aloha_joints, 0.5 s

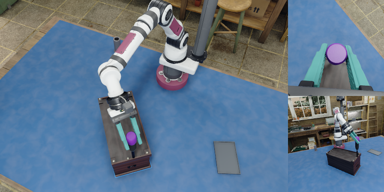R joints 10 29 77 21 68 85, 542 44 298, 41 49 -77, 77 -64 0, 35. Camera 835 221 1068, -51 -24 -82, -42 91 0
[0.166, 0.511, 1.350, 0.371, 1.188, 1.476, 0.43]

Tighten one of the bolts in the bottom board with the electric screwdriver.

[0.163, 0.510, 1.361, 0.375, 1.170, 1.477, 0.31]
